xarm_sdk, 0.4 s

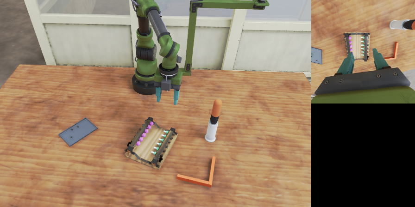R 368 111 228, 0 0 -100, 20 98 0, 56. Camera 1109 109 884, -74 -4 -68, -6 100 0
arm.set_servo_cartesian([367.9, 111.4, 228.1, -179.9, 0.3, 168.7])
arm.set_gripper_position(509)

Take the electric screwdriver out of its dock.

arm.set_servo_cartesian([365.5, 197.2, 249.3, -180.0, 0.2, 199.9])
